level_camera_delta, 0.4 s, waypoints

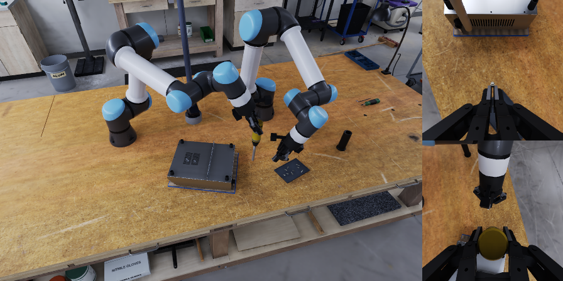R 172 669 781, 48 87 2, 5 -1 -100, 36. L 283 869 800, -40 91 8, 15 -2 99, 3. Camera 999, -1 69 73, 100 2 0

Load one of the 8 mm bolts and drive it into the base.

R500499500500500500490 L473485483512524545501
